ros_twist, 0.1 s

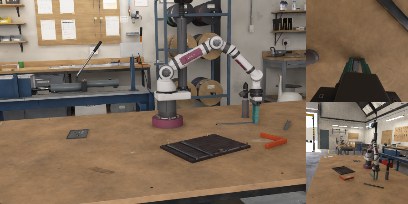R 109 463 13, 0 -1 -100, 99 -11 0, 25. Camera 1698 -378 447, -97 17 -18, 18 98 -3

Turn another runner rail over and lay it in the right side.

twist: {linear: {x: 0.000, y: 0.000, z: 0.000}, angular: {x: 0.00, y: 0.00, z: 0.00}}
gripper: {position: 0.000}
